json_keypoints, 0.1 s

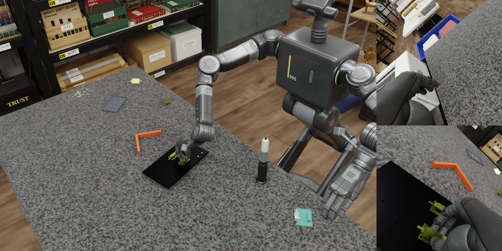R 565 -203 35, 2 -1 -100, 18 -98 1, 4, tips 15 39 123, 24 57 124, 6 58 124, -10 43 56, -22 42 51. L 509 480 315, -1 0 -100, -100 0 1, 96, tips 15 12 123, 21 -106 124, 4 -106 125, -13 -107 122, -28 -104 102. Base. Camera 1225 799 1155, -45 -65 -61, -80 60 -5
{"right": {"points": [561.9, -202.7, 154.7, 562.4, -191.9, 34.6, 566.7, -215.0, 34.9], "thumb": [15.0, 39.3, 123.5], "index": [23.9, 57.2, 124.4], "middle": [6.2, 58.4, 124.2], "ring": [-9.8, 42.7, 55.8], "little": [-21.7, 42.0, 50.6]}, "left": {"points": [510.0, 479.8, 435.1, 451.2, 479.7, 315.5, 567.2, 479.5, 314.7], "thumb": [15.0, 12.0, 123.1], "index": [21.1, -105.7, 124.2], "middle": [4.0, -106.2, 125.3], "ring": [-12.5, -106.9, 121.5], "little": [-28.2, -104.4, 102.2]}, "base": [0.0, 0.0, 0.000]}

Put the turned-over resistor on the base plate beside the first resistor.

{"right": {"points": [561.4, -203.2, 154.7, 562.1, -194.2, 34.7, 565.8, -213.8, 34.9], "thumb": [17.0, 52.5, 118.5], "index": [22.9, 52.2, 123.4], "middle": [5.6, 50.5, 120.3], "ring": [-9.9, 42.7, 55.7], "little": [-21.6, 42.0, 50.6]}, "left": {"points": [509.8, 479.9, 435.2, 451.0, 479.6, 315.6, 567.0, 479.4, 314.8]}, "base": [0.0, 0.1, 0.000]}
